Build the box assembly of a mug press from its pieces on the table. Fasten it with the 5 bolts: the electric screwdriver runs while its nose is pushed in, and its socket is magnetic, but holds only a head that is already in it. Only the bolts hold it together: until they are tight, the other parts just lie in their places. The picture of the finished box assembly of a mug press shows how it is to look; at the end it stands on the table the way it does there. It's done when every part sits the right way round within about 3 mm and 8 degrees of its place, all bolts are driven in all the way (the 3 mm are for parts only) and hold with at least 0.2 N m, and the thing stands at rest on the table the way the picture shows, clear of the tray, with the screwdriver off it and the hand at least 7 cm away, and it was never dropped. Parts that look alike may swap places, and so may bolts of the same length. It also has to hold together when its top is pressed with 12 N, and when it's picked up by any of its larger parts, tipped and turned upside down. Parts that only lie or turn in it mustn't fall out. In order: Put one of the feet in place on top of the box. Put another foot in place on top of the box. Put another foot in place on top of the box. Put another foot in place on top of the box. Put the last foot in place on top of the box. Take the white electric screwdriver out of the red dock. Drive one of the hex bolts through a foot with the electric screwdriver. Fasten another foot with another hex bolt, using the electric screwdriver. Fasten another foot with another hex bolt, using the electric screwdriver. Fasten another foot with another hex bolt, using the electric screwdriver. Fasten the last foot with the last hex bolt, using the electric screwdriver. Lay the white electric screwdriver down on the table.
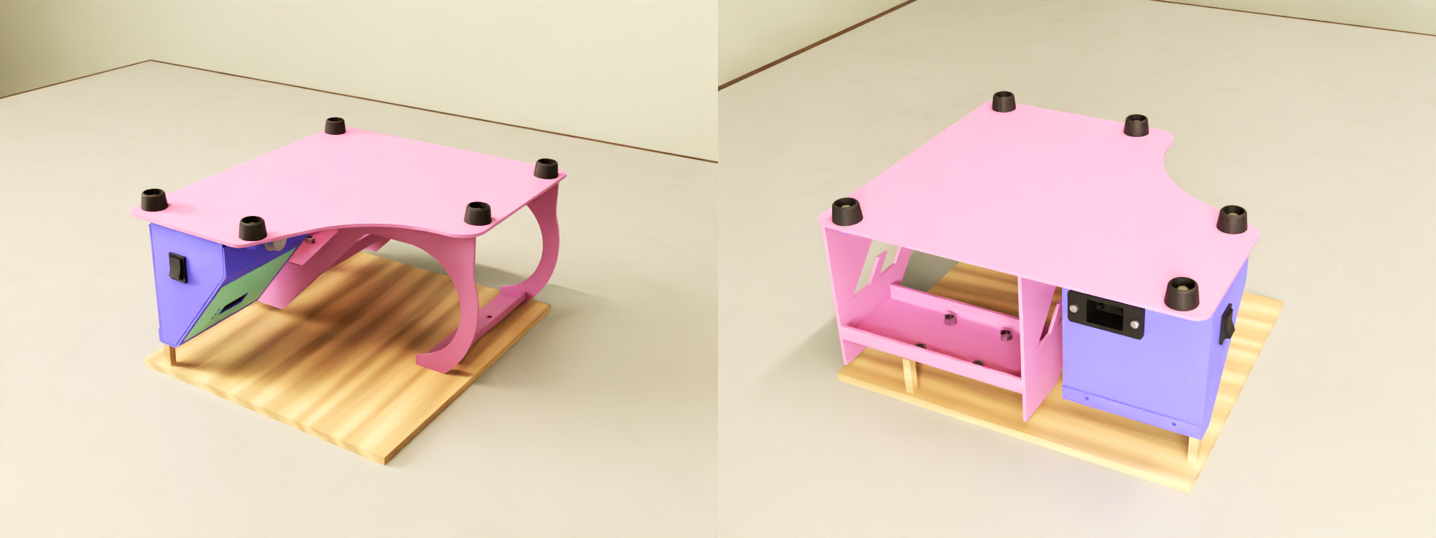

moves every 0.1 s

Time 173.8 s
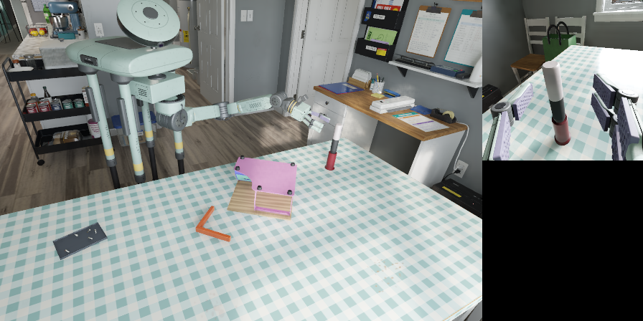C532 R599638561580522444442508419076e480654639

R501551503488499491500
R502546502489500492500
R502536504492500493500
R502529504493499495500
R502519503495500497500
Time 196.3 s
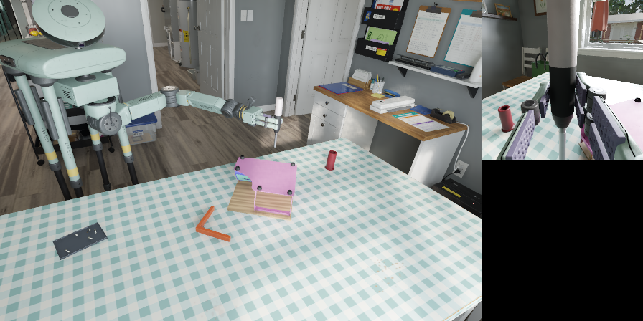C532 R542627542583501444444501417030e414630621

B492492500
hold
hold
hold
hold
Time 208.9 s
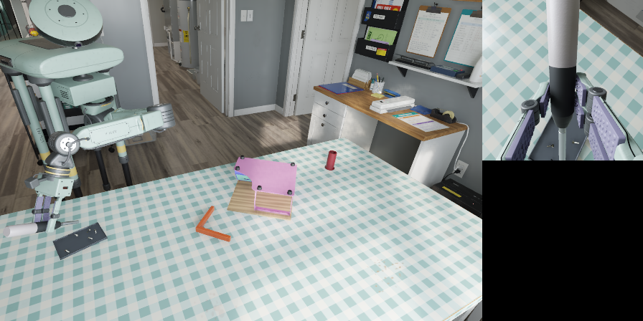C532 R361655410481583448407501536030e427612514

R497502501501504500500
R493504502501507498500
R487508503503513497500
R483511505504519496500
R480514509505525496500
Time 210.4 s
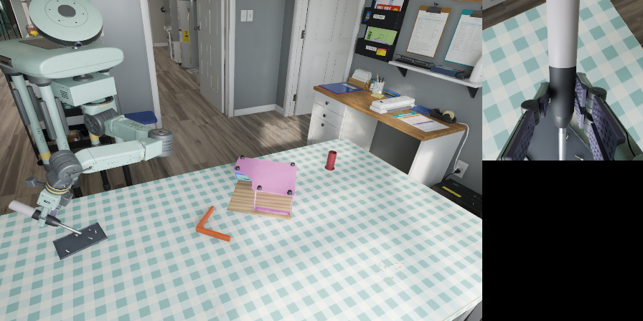C532 R344669434448585504507500600030e426636505

R502501507500508503500
R501500503500504502500
R500499501
hold
hold
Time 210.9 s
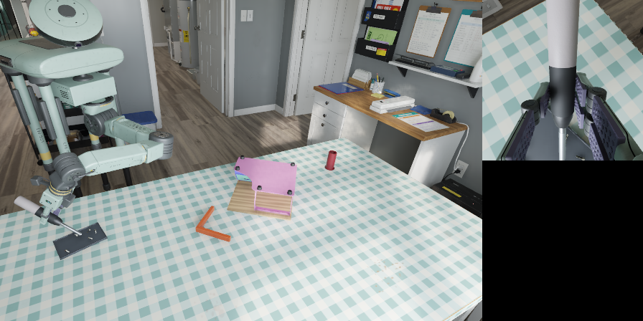C532 R345669436446584508515500599030e426638505

hold
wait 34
R502500500
R507502502500501500500
R511504504500502500500
R511504504500503501500
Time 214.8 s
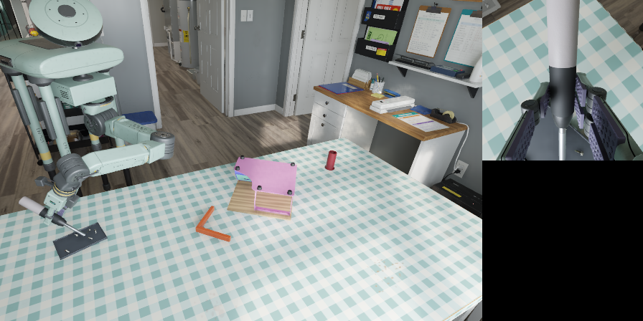C532 R348671436446584509517501599030e427639506

R509503502
R506504501501501500500
R503504500
hold
hold
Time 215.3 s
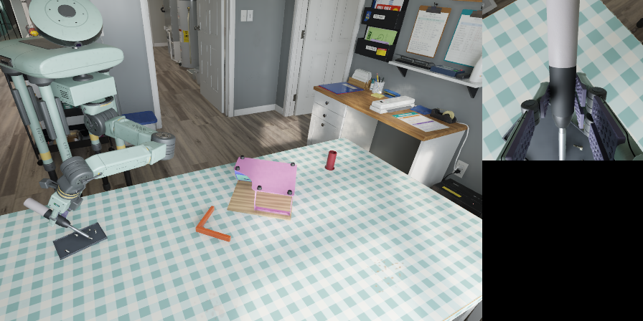C532 R350672437446584510518500598030e427640507

hold
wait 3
R502498499501501500500
R504497497504503500500
R508498495511507499500
R512500492517509498500
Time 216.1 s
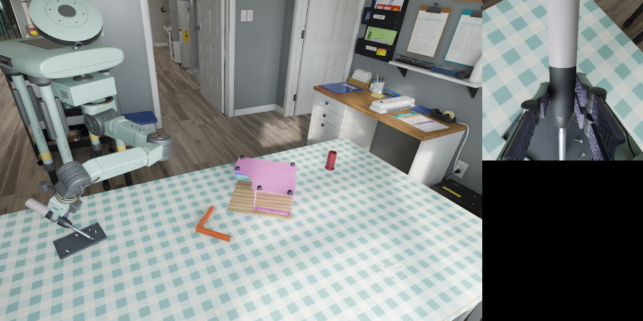C532 R352672436448583519523492597030e424639503

R513499487518504498500
R511498483515495499500
R510499480513487500500
R510500480512484501500
R510500487511489501500
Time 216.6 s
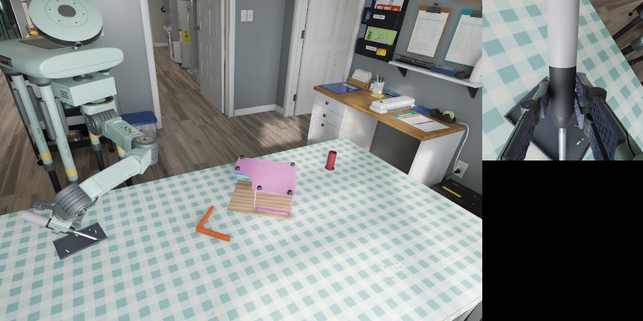C532 R359672425444574537511462592030e414637491

R510500495510496501500
R507500500509501502500e489497488
R505502501508504501500e488491488
R501504501506503496500e490485490
R498507501503501492500e493484494
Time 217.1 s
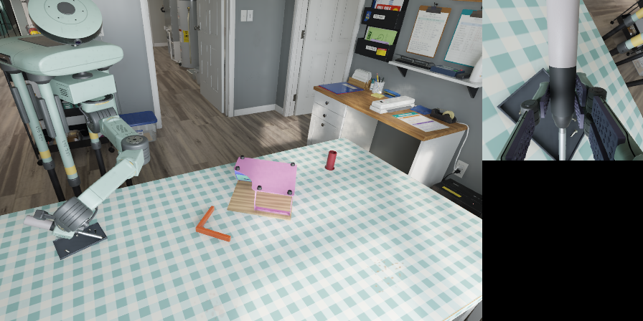C532 R361673425447570548511449585030e408634485

R498508501501500492500
R499506501501500495500
R500503500501500498500
hold
hold
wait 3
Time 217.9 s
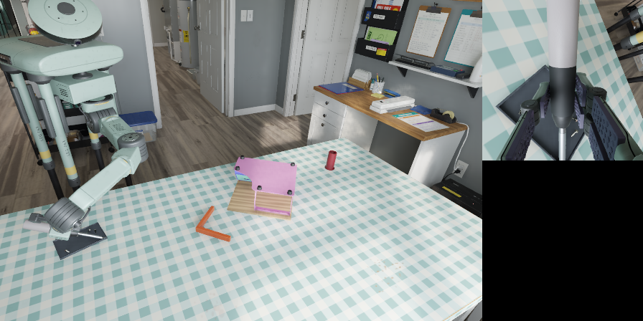C532 R360676425452573549508448585030e407631484

hold
R502500500498498500500
R503500499494493498500
R503499497489489497500
R504499496482485495500
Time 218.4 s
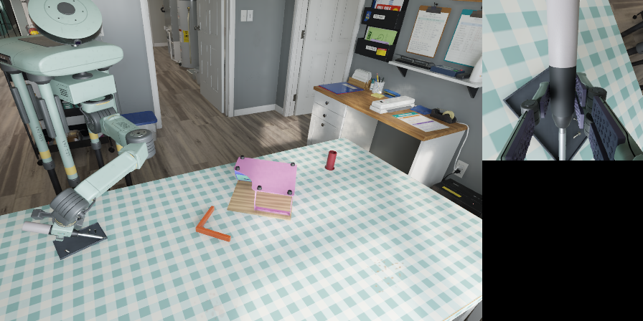C532 R360676424451578538499456590030e412629489

R505499497477482493500
R504498499474482492500
R503498501473484491500
R503498502473485491500
R502498502474485491500
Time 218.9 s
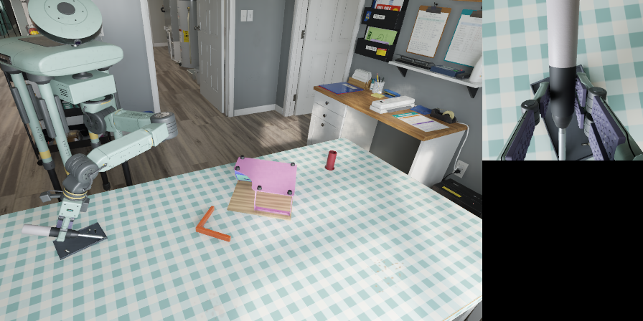C532 R361676424460590483468503595030e429621513

R502499502473485491500
R502499502474486491500
R501499502475487492500
R500501502477488492500
R500501502477488492500
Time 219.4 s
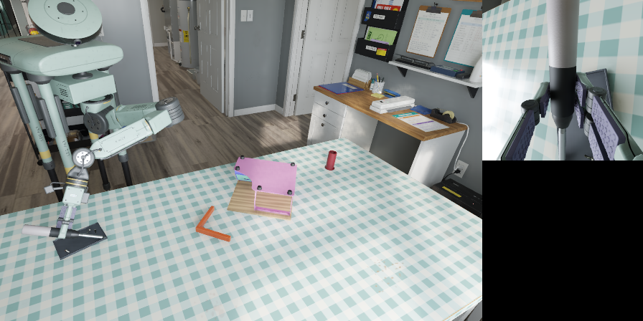C532 R361676424486572432451555568030e433612527

R501500501477487493500
R501499501478488494500
R501499501481489495500
R501498501487492497500
R500497500497497500500
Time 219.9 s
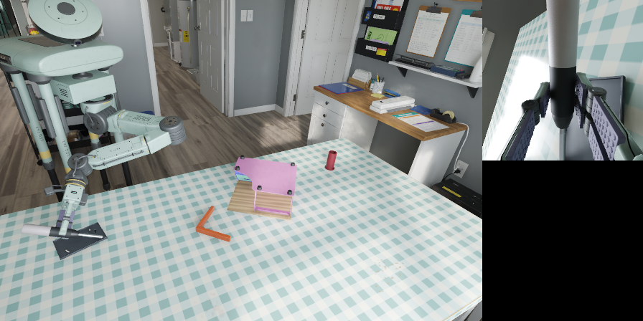C532 R360676425505547412448576538030e435631523

R498497499504501502500
R496497499509504503500e498477500
R494498499514507504500
R494498500520511505500
R494497502524513507500e492457502
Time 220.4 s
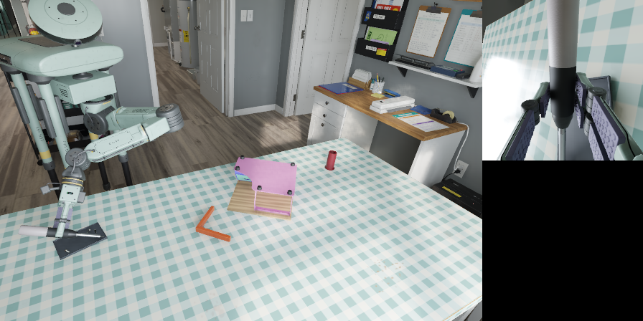C532 R358676424491569428451559564030e433617523

R493494503524514508500e496484499
R493493503523515509500e499505493
R493494503522515510500
R493493503520514510500
R494494503515511508500
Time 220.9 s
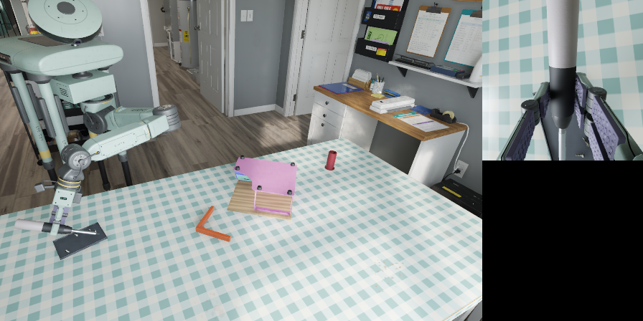C532 R354673426465588468465520592030e431615519

R497496502509508505500
hold
R500500500501501501500
hold
hold
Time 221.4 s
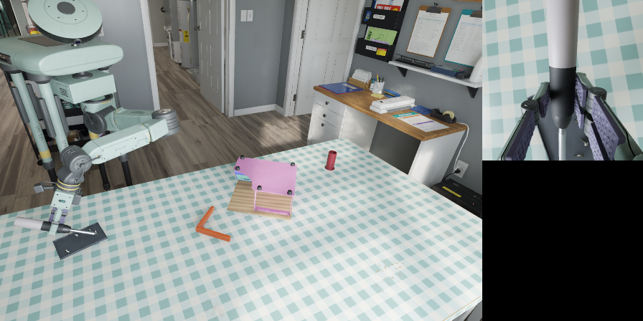C532 R354672427461589475469514594030e430618516

hold
hold
hold
hold
hold
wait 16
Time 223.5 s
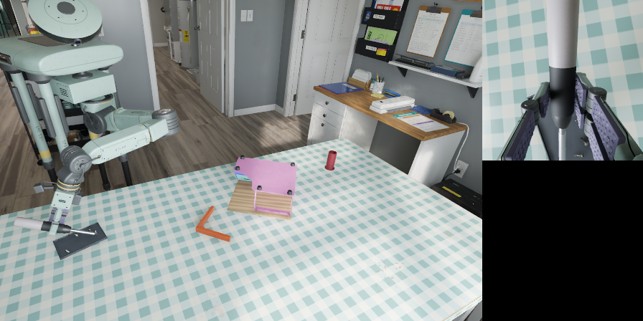C532 R354672427461589475469514594030e430618516

hold
hold
hold
hold
hold
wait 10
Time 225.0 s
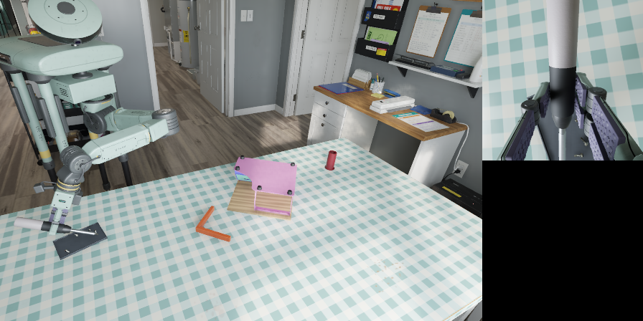C532 R354672427461589475469514594030e430618516

hold
hold
hold
hold
hold
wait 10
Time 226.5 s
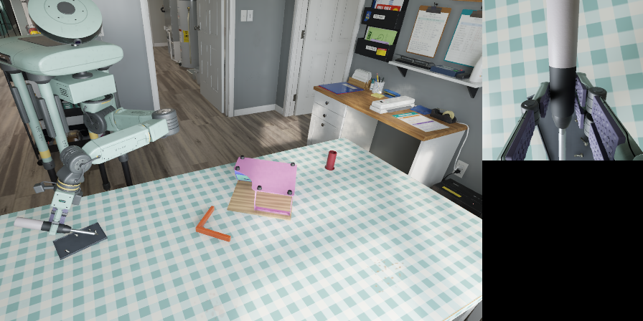C532 R354672427461589475469514594030e430618516

hold
hold
hold
hold
hold
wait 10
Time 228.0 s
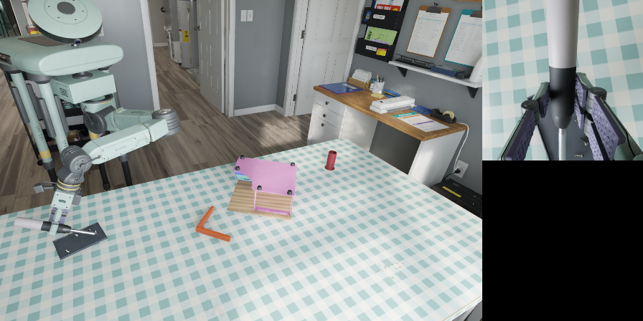C532 R354672427461589475469514594030e430618516

hold
hold
hold
hold
hold
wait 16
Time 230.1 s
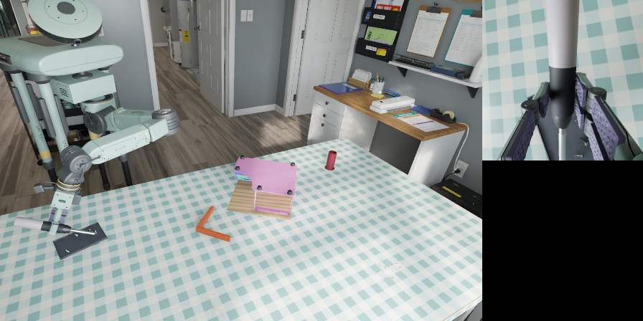C532 R354672427461589475469514594030e430618516

hold
hold
hold
hold
hold
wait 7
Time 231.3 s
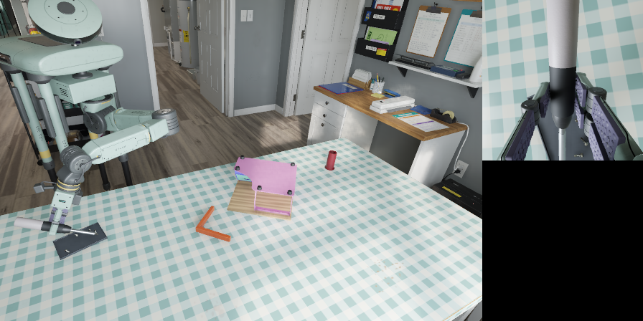C532 R354672427461589475469514594030e430618516

hold
hold
hold
hold
hold
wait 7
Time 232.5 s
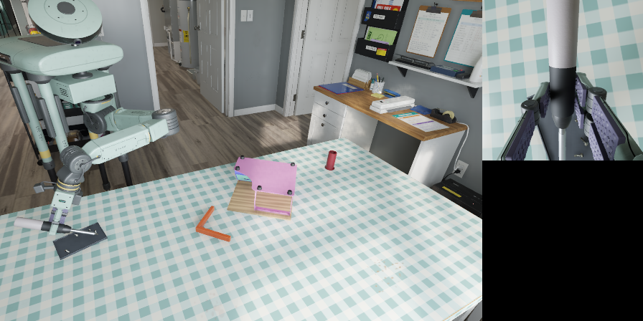C532 R354672427461589475469514594030e430618516

R502498500
R506496501499497500500
R513493501499494499500
R523489503499491498500
R532485505499488497500
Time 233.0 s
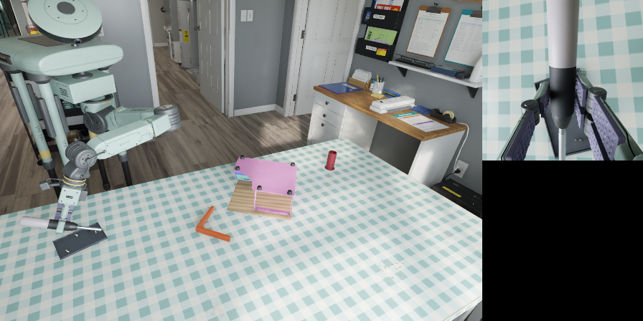C532 R362669427466589469460516590030e432616520

R541482507499485497500
R546479507498484497500
R549477507497483497500
R552475507496482498500
R553477508496482498500
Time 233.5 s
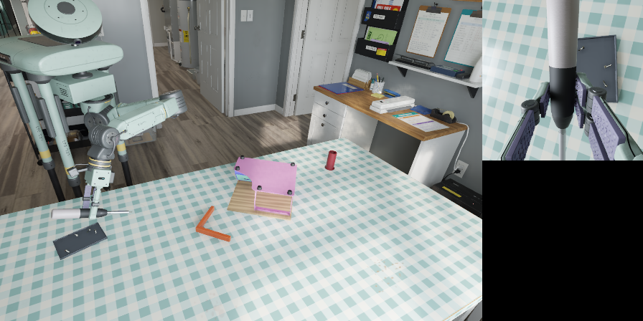C532 R388657430482588456434522572030e435607538

R552479509496483499500
R551477510495483499500
R550475511494483499500
R549474512493484500500
R549475514493485500500
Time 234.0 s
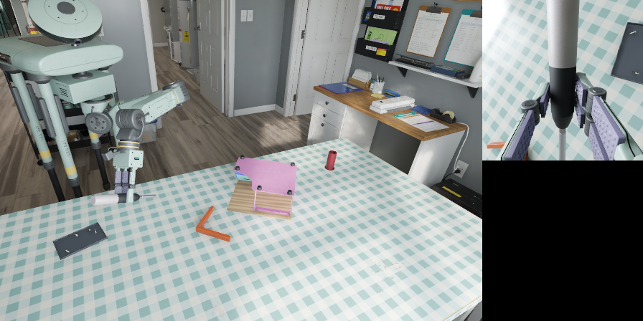C532 R413646434497584445417528548030e435602556

R550476517493485500500
R552477520492485500500
R551479520491486501500
R550480519491487501500
R551481521491487500500
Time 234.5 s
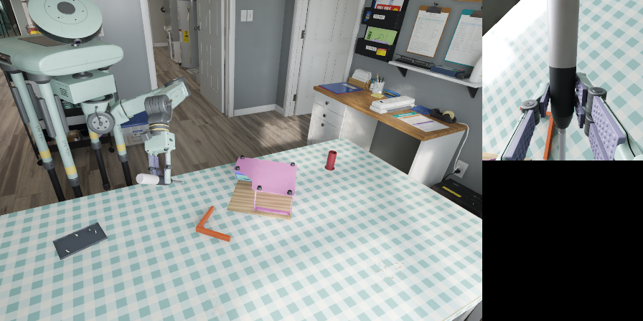C532 R444634444513574434407532517030e433603572

R552483523491487500500
R550486524490488501500
R552488525490488501500
R552490526489489500500
R551491527489490500500
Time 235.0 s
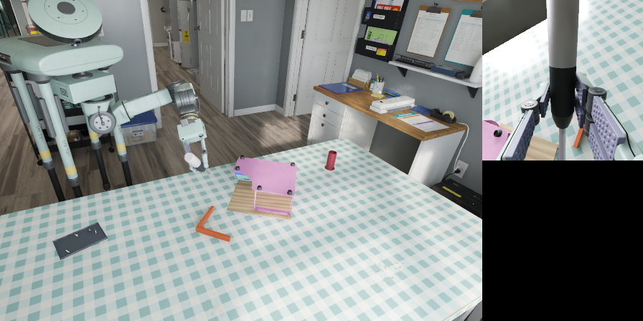C532 R472627456527561425405531491030e432610585

R551492530489491500500
R549493531489491500500
R551492532488491500500
R551492531488492500500
R551494531488492501500
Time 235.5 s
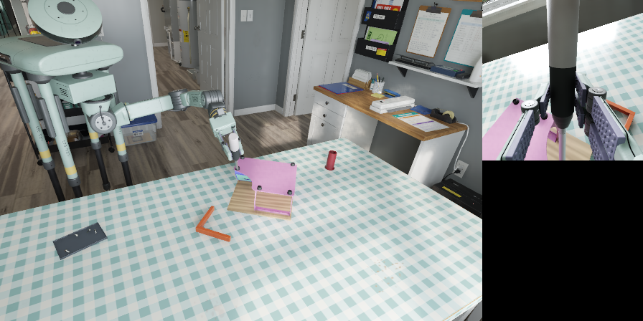C532 R498624471537546420407525472030e431623593

R547496529488493500500
R547495532487493499500
R548495535487494500500
R548494535487494500500
R547495534488494499500
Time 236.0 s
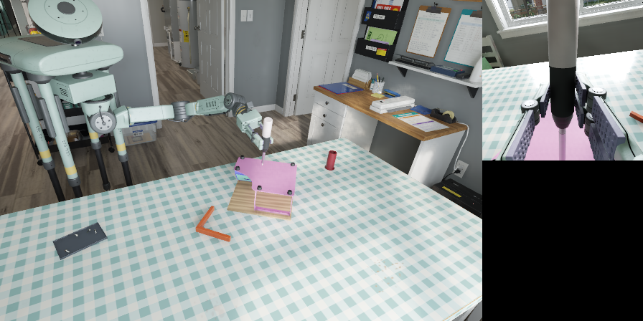C532 R528621489547526416412514455030e432637592

R546497534487495499500
R546498535487495499500
R543499532488496499500
R539498529488496499500
R532499524490497500500
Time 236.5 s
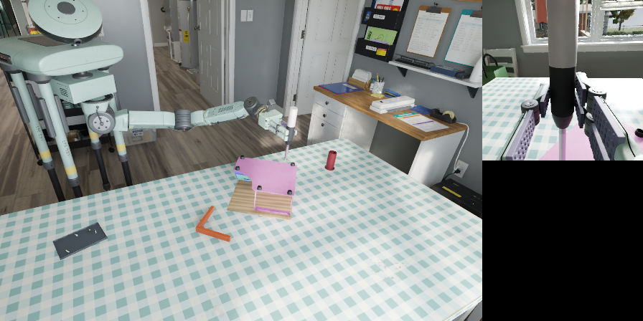C532 R552621506553506415415503447030e436645581

R525498520493498500500
R517497512495499499500
R510497506497499499500
R504498502
hold
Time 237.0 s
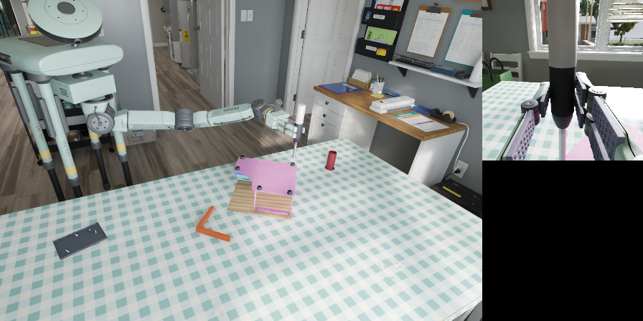C532 R559621510554501416416500446030e438641572

hold
hold
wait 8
R500499500
hold
hold
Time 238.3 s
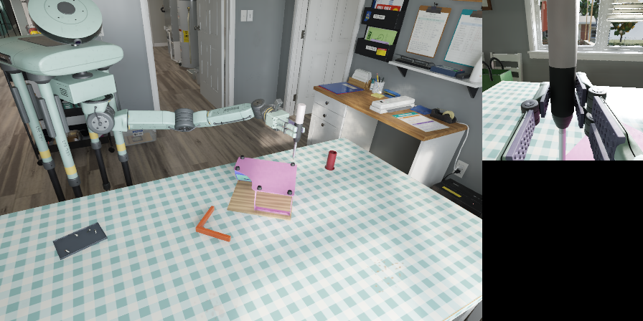C532 R559621510554501416416500446030e438641572

hold
hold
hold
hold
hold
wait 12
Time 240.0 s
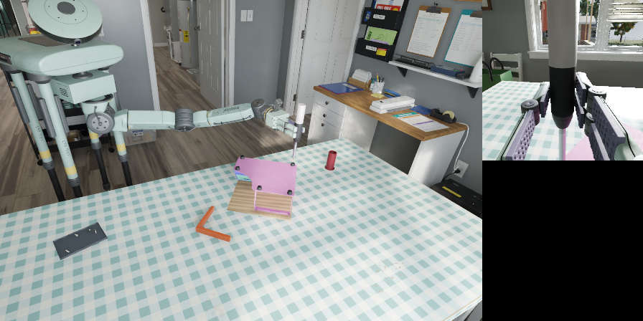C532 R559621510554501416416500446030e438641572

hold
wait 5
R500500500
R500504500
R500509499
R500510499
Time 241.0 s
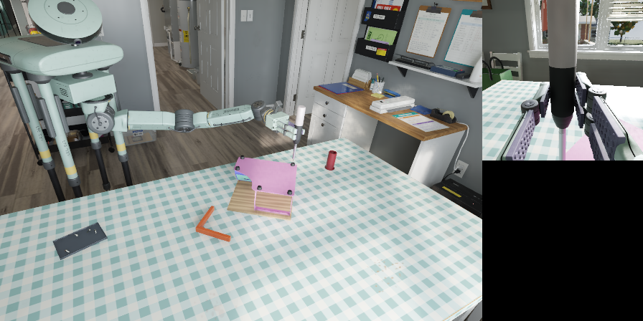C532 R559623510554501416416500446030e438642572

R500509500
R499506500
R499505500
R498503499
R498501499
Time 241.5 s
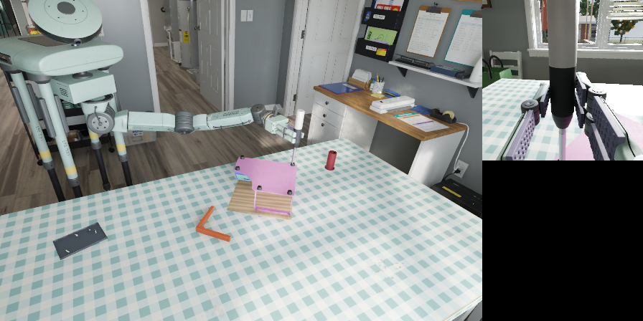C532 R558626510554501416416500446030e438645573

hold
R501500500499500500500
R502500500
R502500501
R500500502
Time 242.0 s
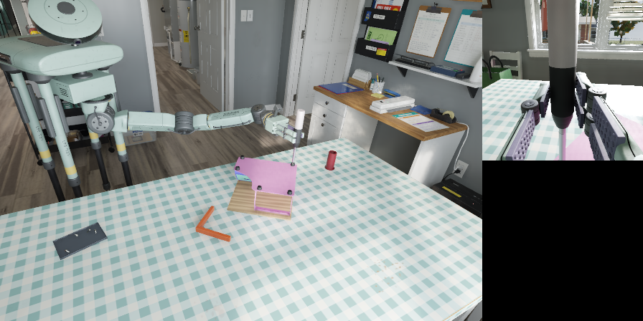C532 R559626510554500416416500446030e438645572

R499500502
R498500501
R498501500
R499502500
R500504499
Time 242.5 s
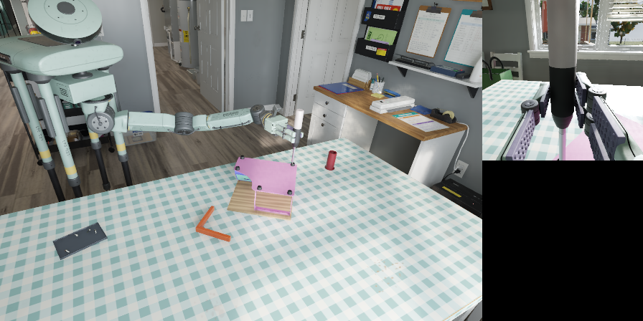C532 R558626510554499416416500446030e437646574

R501505499
R501505498
hold
R501505499
R501505500
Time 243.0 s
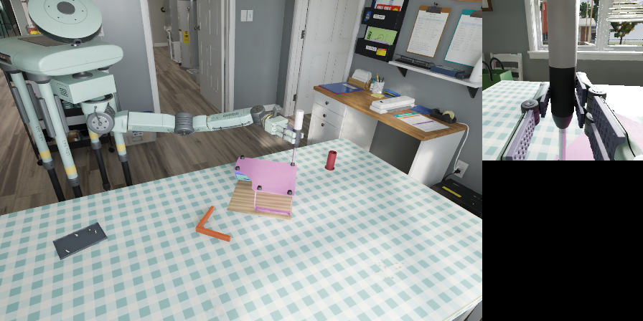C532 R558627510554499416416501446030e437646573

hold
R501504502
R501504502
R500504502
hold
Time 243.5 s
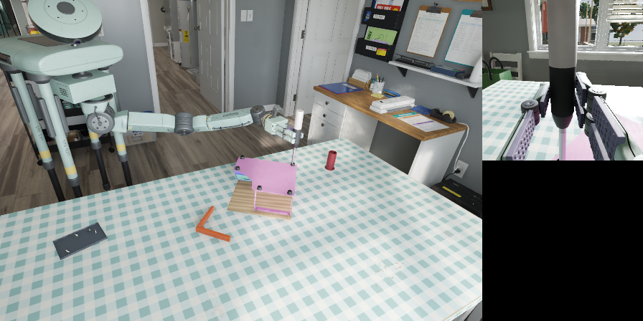C532 R558627510554499416416500446030e437646573

R501504500
R502504498
hold
R502504499
R501504501
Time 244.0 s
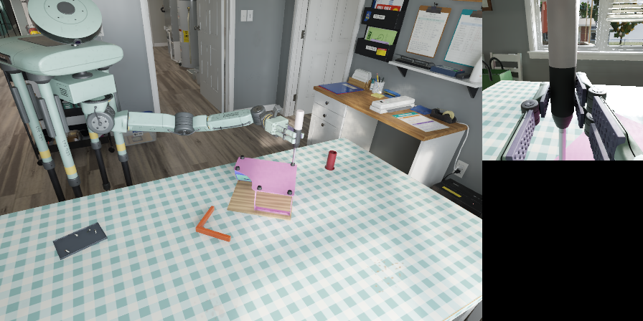C532 R559627510554499416416500446030e438646573

R500504503
hold
R500505502
R500504501
R500504500
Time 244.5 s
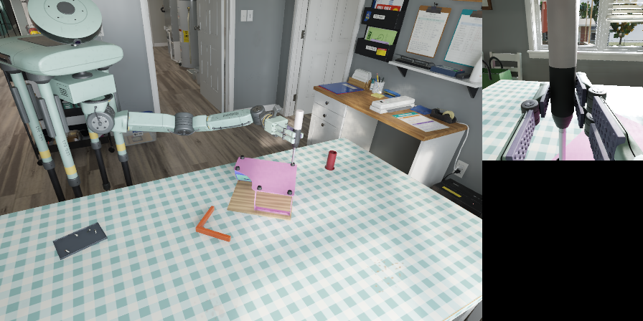C532 R558627510554499416416500446030e437646573

R501504500
R502505500
hold
hold
R502505500
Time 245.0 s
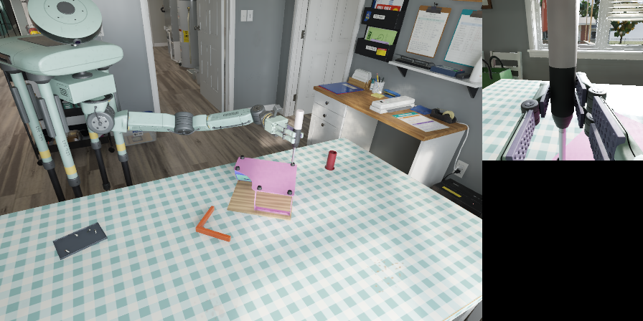C532 R558627511554499416416500446030e437646573

hold
hold
hold
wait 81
R500501500
R500503500
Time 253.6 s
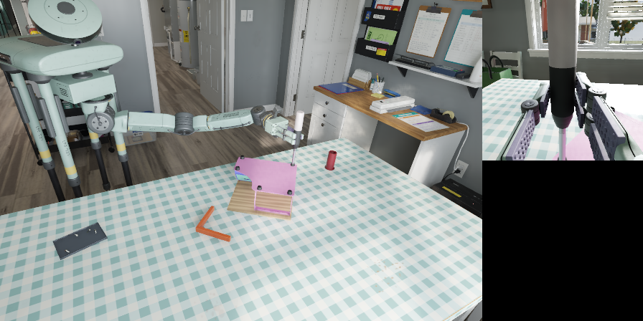C532 R559628511554500416416500446030e438646573

R500504499
R500505499
hold
R501505500
R501505500
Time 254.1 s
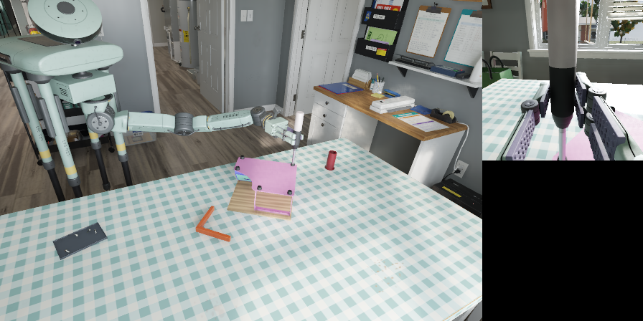C532 R559629511554500416416500446030e437647573

R501506499
hold
hold
hold
hold
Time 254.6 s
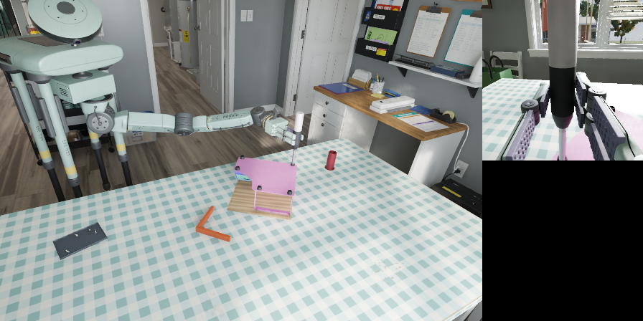C532 R559629510554500416416500446030e437647573

hold
hold
hold
hold
hold
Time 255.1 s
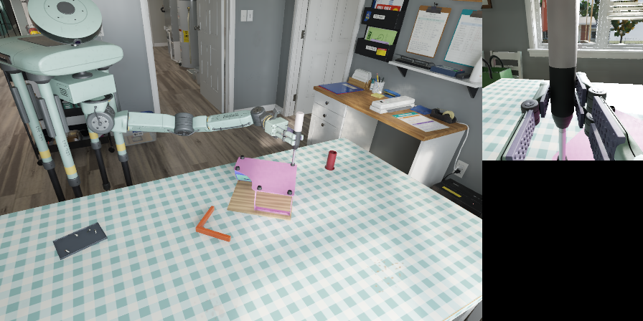C532 R559629510554500416416500446030e437647573

hold
hold
hold
hold
hold
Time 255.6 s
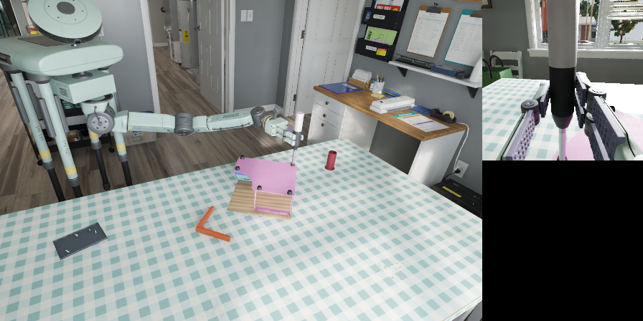C532 R559629510554500416416500446030e437647573

hold
hold
hold
hold
hold
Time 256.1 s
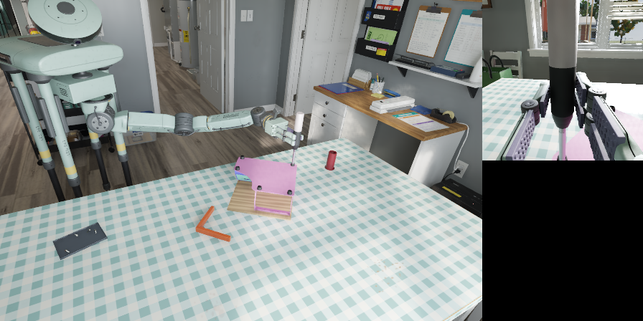C532 R559629510554500416416500446030e437647573

hold
hold
hold
hold
hold
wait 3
